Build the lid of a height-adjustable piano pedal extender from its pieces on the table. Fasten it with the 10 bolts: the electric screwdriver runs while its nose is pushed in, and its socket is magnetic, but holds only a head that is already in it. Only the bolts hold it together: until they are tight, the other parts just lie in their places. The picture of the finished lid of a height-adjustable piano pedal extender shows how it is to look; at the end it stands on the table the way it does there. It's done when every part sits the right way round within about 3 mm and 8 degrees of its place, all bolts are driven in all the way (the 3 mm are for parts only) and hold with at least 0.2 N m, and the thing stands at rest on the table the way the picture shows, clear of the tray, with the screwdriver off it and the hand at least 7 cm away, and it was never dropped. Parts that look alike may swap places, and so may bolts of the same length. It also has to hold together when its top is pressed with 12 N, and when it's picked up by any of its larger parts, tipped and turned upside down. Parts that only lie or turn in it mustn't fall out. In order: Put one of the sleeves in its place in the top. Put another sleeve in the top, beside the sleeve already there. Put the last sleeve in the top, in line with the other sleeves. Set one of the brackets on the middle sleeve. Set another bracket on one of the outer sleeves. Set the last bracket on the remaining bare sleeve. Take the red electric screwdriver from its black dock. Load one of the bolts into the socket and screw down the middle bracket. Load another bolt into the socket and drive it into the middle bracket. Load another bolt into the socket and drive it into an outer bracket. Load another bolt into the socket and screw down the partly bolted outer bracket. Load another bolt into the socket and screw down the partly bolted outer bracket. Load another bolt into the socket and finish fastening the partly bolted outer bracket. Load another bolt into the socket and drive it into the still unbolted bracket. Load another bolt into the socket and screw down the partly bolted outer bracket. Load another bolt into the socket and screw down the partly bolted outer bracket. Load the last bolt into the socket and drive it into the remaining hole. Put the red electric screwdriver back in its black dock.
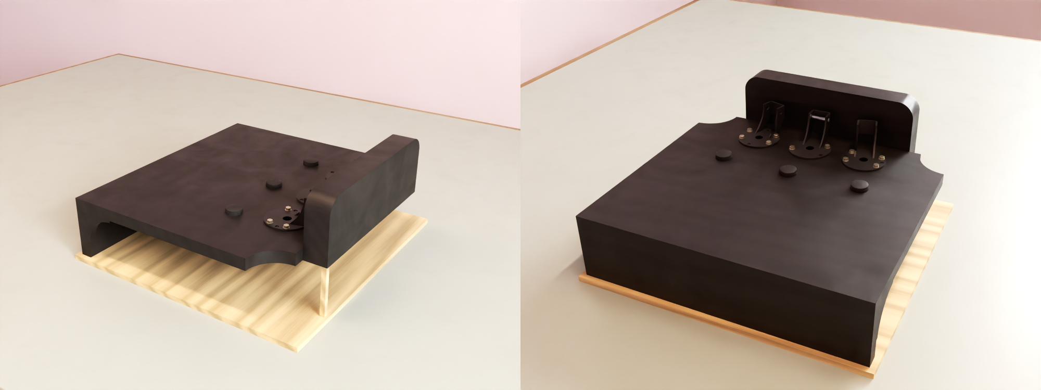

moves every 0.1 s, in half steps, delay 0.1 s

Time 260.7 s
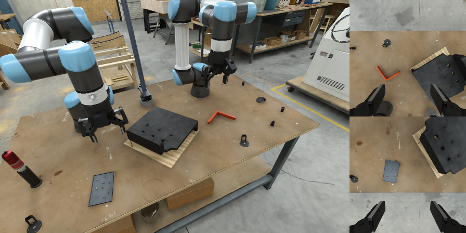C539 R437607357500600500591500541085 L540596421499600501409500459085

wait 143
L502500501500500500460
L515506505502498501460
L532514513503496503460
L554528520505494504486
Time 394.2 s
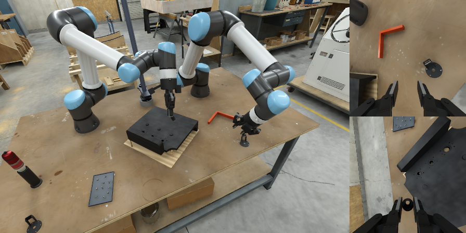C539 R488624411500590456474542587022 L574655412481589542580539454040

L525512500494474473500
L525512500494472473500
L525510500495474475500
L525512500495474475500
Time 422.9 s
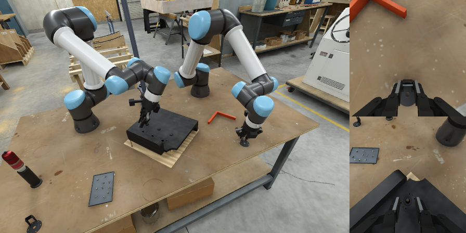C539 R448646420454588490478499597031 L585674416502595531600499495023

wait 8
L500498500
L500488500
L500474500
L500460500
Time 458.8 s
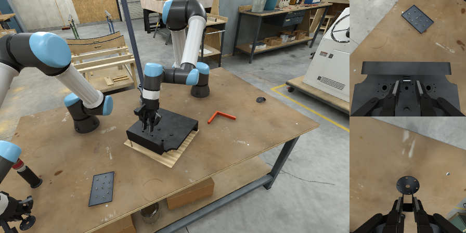C539 R352662317480595525423500436022 L459644407481594472415498553031

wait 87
R502498501 L500498500
R506486506500496500500 L502484501
R515470511500492500500 L507468504500498500500
R529446520498488499500 L534472519500486500500
R541430530500484500500 L565492538500474500500
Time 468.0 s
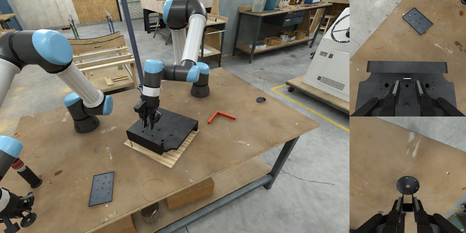C539 R356656320479595523427500432022 L462639409482594471413498549031

R548420535500482500500 L581504548500468500500
R550420540502480501500 L588510552501464498537
R553418538502480501500 L591512551501462498500
R560414536502478501500 L598514549501460498500
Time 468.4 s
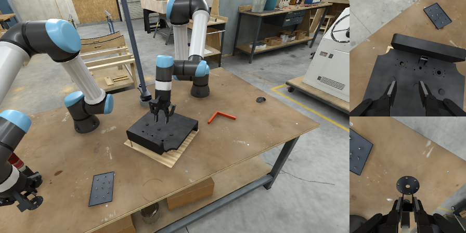C539 R366639328475595519438499422022 L480641420490594467403498525070

R561416537502478501500 L596514548503462499500
R563418540502478501500 L593514550503462499500
R562424541503476499500 L591512549501462498500
R565428545503476499500 L594512546501462498500
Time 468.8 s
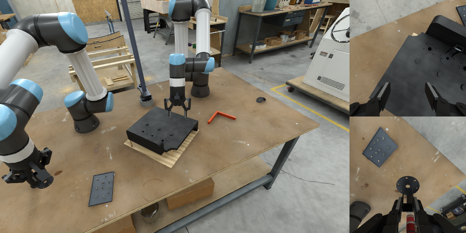C539 R380621336472595515453500412022 L501643430499594466400498496068

R568432548500474500500 L594514546503462499500
R570438550500474500500 L594514546503462497500
R571444553502472501500 L596512548501460496500
R575450554503470499500 L594510552501460498500
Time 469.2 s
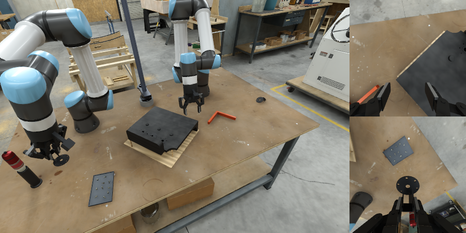C539 R395607347469595509471500404022 L521646440509594468405499468068

R579460555503470499500 L594512552501462498500
R582468557500470500500 L593514550501462498500
R586480560500468500500 L592516547503462499500
R589490561501466498500 L591516545503462497500
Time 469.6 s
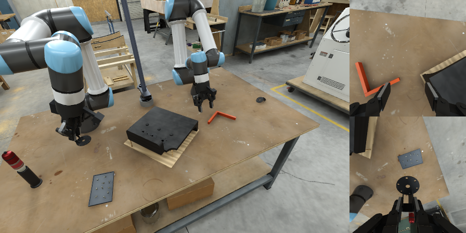C539 R413600359467595501495500400022 L541649451517594472418498443068

R591504562503466499500 L594516548503462497500
R588514558502468501500 L594514552501462498500
R584526559500468500500 L593514556501460498500
R582536558501468498500 L591512555501460498500
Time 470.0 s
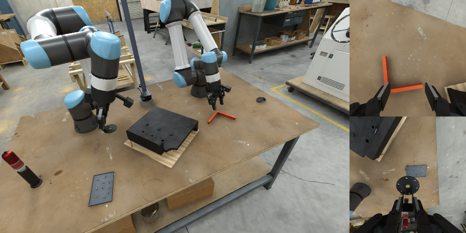C539 R432603373467594494520500402022 L561653462525594478437499422068

R580546558501470498500 L590510553503462499500
R579552555501472498500 L591510551503462499500
R575558552501472498500 L591510549501462496500
R570564548501472498500 L590510546501462496500
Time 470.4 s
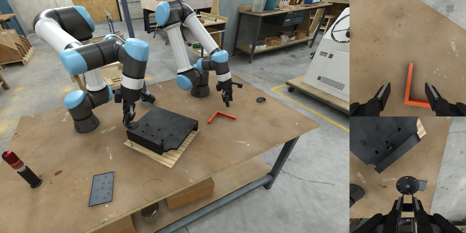C539 R449613385470594487541501409022 L580655473530594486461499408068

R567570545501474498500 L589512548503462499500
R563572544501476498500 L589512550503462499500
R561576545501476498500 L592510553501460498500
R556574542499476497500 L592508553501462498500
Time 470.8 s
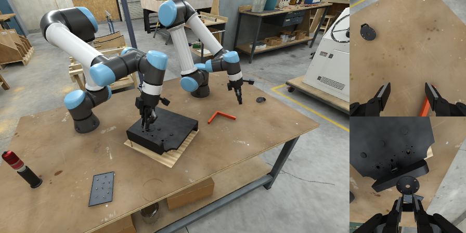C539 R463629395473594482558501418022 L600657483533594496489500401068

R548574533499478497500 L592510553501462496500
R539572523501484498500 L592516553501462496500
R524562510501490498500 L590516553501462498500
R509552499 L588516552503462499500
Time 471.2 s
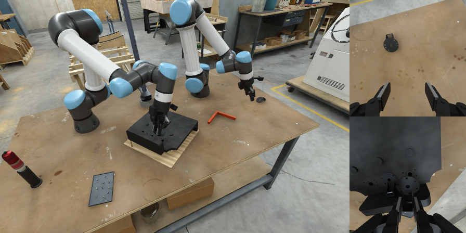C539 R472644400475595479567501426022 L619660495533594505517500401068

R498540493 L579514547503466499500
R497530491500500500500 L570510538501472498500
R498516493 L556506529501478498500
L540506519501486498500
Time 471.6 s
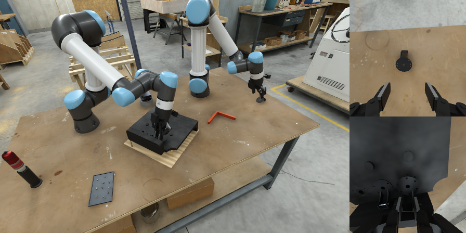C539 R472651399475595479568501427022 L634663503530594513538500408068

L520504509501494498500
hold
hold
hold
hold
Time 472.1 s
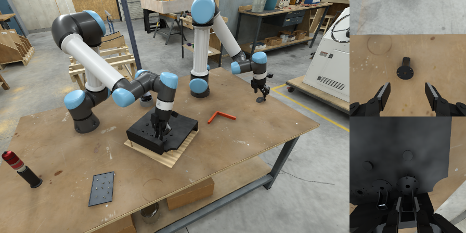C539 R472650399476595479568501427022 L637663505531594514541500409068

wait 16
R500502500
R500506500
R502508501498498499500
R502506501
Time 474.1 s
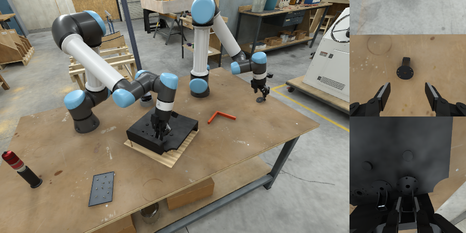C539 R472651399476595478568501427022 L637663505531594514541500409068

R502506501
R500506500
R500506500
R498506499
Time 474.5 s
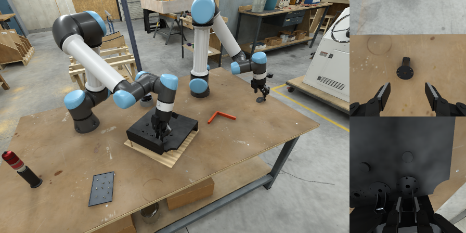C539 R472653399476594478569500427022 L637663505531594514541500409068

R498508499
R500508500
hold
R500500500
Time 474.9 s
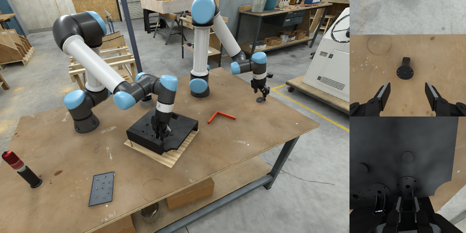C539 R472654399476594478569500427022 L637663505531594514541500409068

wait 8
R500500500500500500515
R500500500500500500509
hold
hold
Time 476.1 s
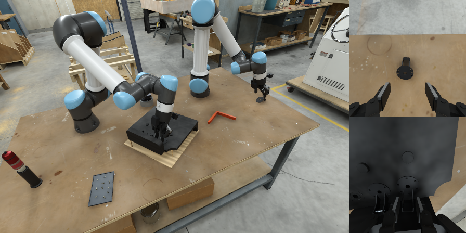C539 R472654399476594478569500427031 L637663505531594514541500409068

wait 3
R500494500
R500482500
R500470500
R501462503
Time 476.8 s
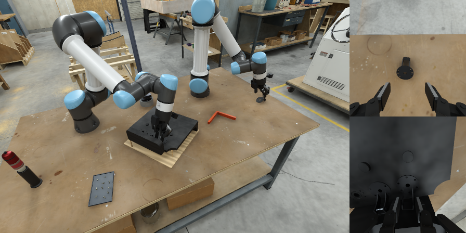C539 R472651399476594478569500427031 L637663505531594514541500409068

R502460501
R502468501
R500482500
R500492500
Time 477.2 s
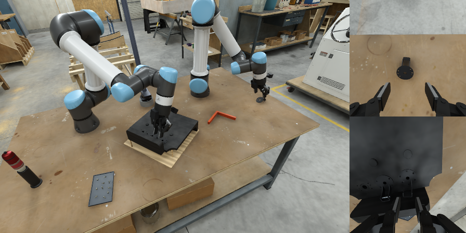C539 R472644399476595478569500427031 L637663505531594514541500409068

hold
hold
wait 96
L501504503500502500500
L506514508500508500500
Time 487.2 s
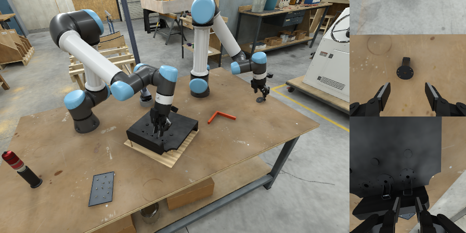C539 R472643399476594478569500427031 L637663505531594514540500409068

L510528516500512500500
L516542516501512498500
L518546514501510498500
L513538506
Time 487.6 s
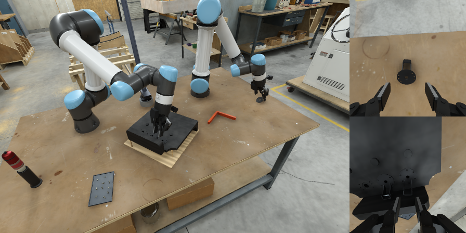C539 R472643399476595478569500427031 L639670507532594512533500406068

L509524503
L506516502
L504514501
hold
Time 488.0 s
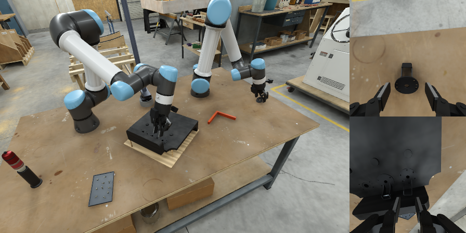C539 R472643399476595478569500427031 L641675508532594511532500405068

L500502500
L500500500
L500500500500500500460
L500500500500500500460
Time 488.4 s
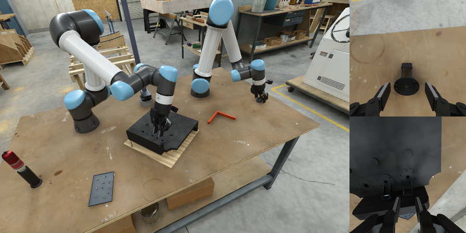C539 R472643399476594478569500427031 L641676508533594511532500405068

L500500500500500500460
L500500500500500500490
L500500500500500500490
L500500500500500500490
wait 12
L500492500
L497480501
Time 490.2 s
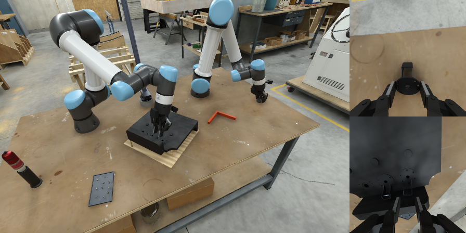C539 R472643399476594478569500427031 L641676508533594511532500405048

L497466501
L498456499
L501458498
L503468499
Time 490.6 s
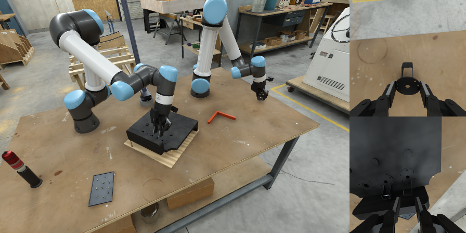C539 R472643399476594478569500427031 L641668508533594511532500405048

L502482501
L500492500
hold
hold
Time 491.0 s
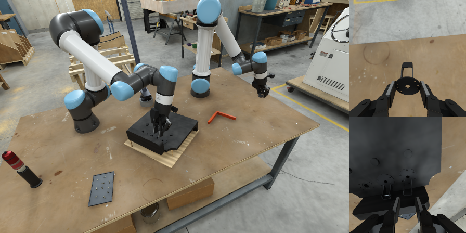C539 R472643399476594478569500427031 L641665508533594511532500405048

hold
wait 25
R500496500 L498498499500502500500
R500480500 L487494494496504505500
R501466504501500496500 L470488488492506512500
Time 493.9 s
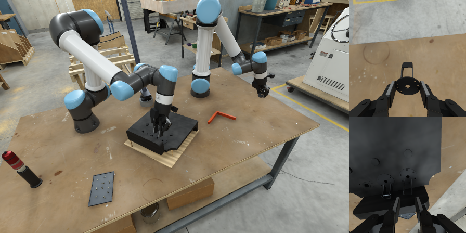C539 R472642399476594478569500427031 L640665508531594510530500405048

R505462516501496485500 L452480480487510519500
R509468530502494475500 L439478474486514525500
R510474539502492469500 L433474467483518526500
R512480542503490465509 L429472466482518530500
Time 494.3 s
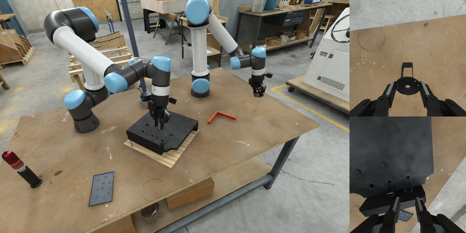C539 R474634405492597478570490430031 L628660502517599497521494402048

R512480540503490465500 L427472466481516532500
R515476539503492465500 L427472467481516532500
R517474539504492463500 L428470470482518530500
R518474540502490463500 L427470472481518532500
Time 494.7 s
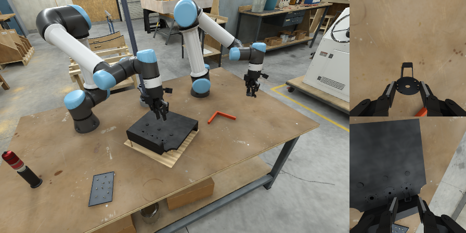C539 R477629413519596480570472434040 L612654495495598484511484402048

R517474539502490463500 L429470472481518532500
R517474539504490463500 L430470471481518532500
R515474539503490465500 L429470472481518532500
R514476540503492465500 L425470471479518531500
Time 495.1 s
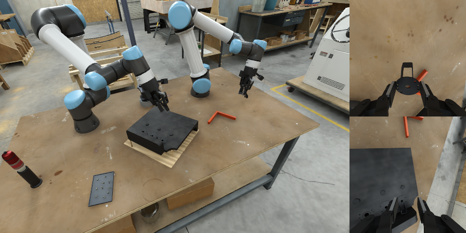C539 R481624422546587484565455439040 L596647489471592473503473404048

R512476540504492463500 L426472469479518531500
R512476540504490463500 L427470467481518532500
R512474540504490463500 L427470467481518532500
R514474540504490463500 L426470469481518532500
